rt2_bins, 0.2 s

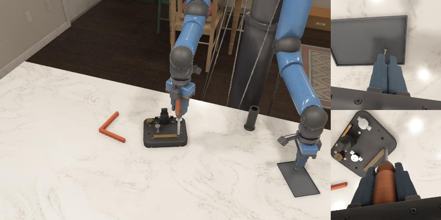R 516 95 951, 0 0 -100, -26 97 0, 32. L 272 496 809, -6 9 -99, -73 -68 -2, 6. Base. Camera 1082 658 1674, -49 -55 -68, -75 66 0

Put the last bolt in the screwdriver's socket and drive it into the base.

0 128 128 128 128 128 128 255 122 134 122 132 136 129 234 128 128 128
